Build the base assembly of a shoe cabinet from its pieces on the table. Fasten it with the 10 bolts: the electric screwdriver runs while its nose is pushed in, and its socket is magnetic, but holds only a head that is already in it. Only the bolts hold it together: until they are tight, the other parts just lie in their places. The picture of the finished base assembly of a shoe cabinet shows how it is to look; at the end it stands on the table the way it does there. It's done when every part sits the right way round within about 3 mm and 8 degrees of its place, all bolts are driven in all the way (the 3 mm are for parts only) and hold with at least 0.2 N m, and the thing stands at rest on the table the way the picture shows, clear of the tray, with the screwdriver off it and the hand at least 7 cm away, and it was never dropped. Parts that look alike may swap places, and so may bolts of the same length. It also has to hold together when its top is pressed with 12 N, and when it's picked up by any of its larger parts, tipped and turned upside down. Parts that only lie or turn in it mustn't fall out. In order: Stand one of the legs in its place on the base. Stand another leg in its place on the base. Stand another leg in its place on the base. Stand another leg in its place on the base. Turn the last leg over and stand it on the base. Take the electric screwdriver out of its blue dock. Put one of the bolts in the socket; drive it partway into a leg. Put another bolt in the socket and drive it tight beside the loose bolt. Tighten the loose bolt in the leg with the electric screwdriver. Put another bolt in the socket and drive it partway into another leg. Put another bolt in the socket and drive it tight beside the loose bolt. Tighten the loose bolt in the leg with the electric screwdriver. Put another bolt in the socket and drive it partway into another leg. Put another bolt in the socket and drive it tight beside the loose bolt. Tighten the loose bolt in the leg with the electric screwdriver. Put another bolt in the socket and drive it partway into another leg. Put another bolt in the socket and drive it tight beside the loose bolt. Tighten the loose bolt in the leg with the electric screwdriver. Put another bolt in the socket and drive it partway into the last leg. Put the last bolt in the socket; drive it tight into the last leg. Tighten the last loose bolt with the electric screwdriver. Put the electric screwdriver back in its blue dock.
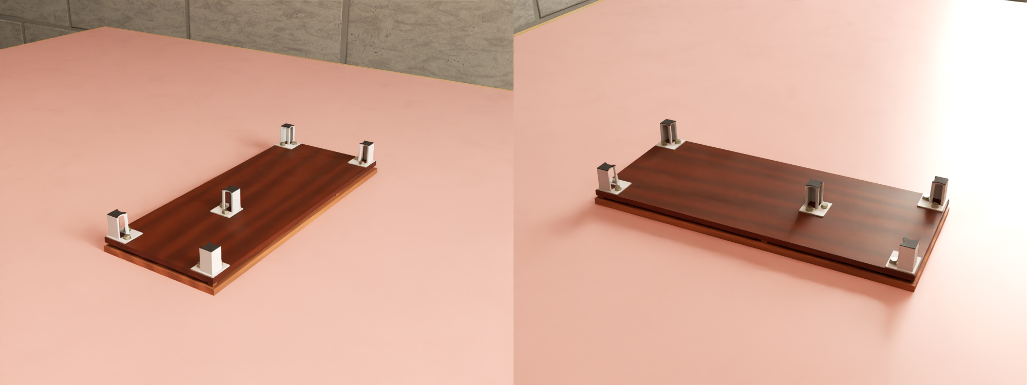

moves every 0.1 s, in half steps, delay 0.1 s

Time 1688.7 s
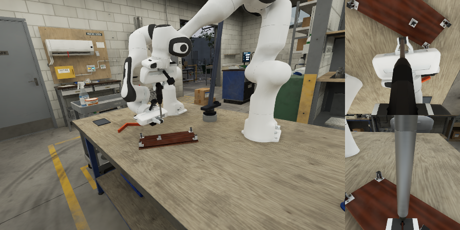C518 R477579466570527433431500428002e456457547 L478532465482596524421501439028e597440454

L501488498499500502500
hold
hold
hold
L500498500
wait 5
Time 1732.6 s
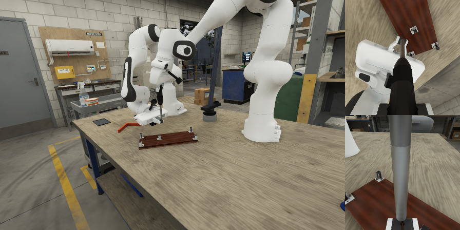C518 R478579466570527433431500428002e456457547 L478535466472596510473502404028e599440457

L500500500500480500500
L500498500500478500500
L501498498500478500500
L501498498501478498500
L502500501501478498500
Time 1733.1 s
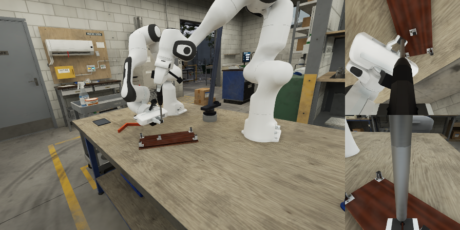C518 R478579466570527433431500428002e456457547 L478535466471596505490502400028e599440457

L500500500500478500500
L500498500500480500500
L500498500500480500500
L500498500500478500500
L500500500503478499500
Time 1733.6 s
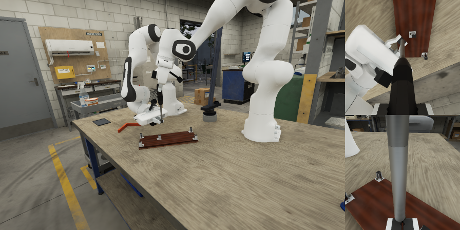C518 R478579466570527433431500428002e456457547 L478535466471596499513502401028e599440458

L500500500503480499500
L500498500500490500500
R500500500 L500498500500506500500
L500498500500522500500
L500500500499530502500
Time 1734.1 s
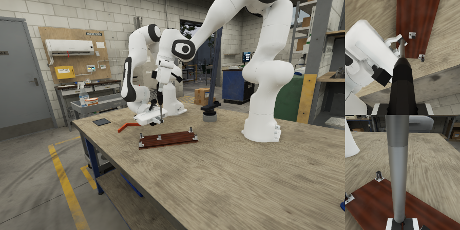C518 R478579466570527433431500428002e456457547 L478535466471596499514503401028e599440458

L499500502499534502500
L499498502499536502500
L500498500499538502500
L502498501497538501500
L500498500498538499500
